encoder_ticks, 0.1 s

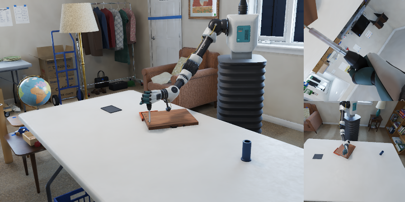R joints 22 30 39 -100 -35 48, 523 -644 178, 3 -100 -1, 100 3 3, 0, tips 35 65 101, 20 38 68, 5 37 68, -9 34 61, -23 34 56. Torso joints 420. Base. Camera 2206 -254 692, -94 -17 -29, -17 98 -4
2294,2393,2486,910,1648,2595,0,35,65,101,20,38,68,5,37,68,-9,34,61,-23,34,56,420,0,0,2048

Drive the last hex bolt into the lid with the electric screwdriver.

2298,2394,2478,904,1651,2604,0,34,69,99,21,47,57,5,46,56,-10,42,50,-24,43,53,420,0,0,2048
